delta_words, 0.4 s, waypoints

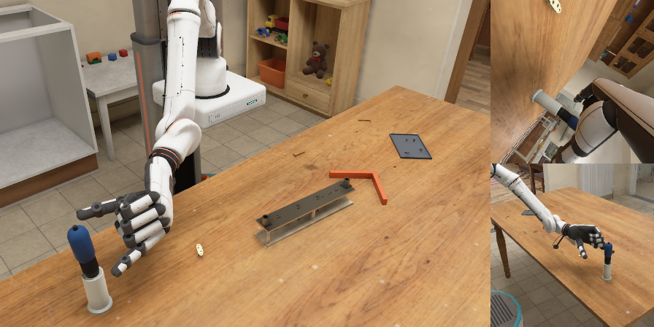R -263 584 619, -79 20 -58, 61 15 -78, 97, tips 21 -15 175, 22 144 178, 9 62 106, -14 57 94, -30 55 85. Base. Camera 717, 1 55 84, 100 -1 0

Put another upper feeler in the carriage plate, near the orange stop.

R right 10 up 12 away 4 ccw 1 close 24t500520502i499489500m500500500r500500501l500501500 B500500500
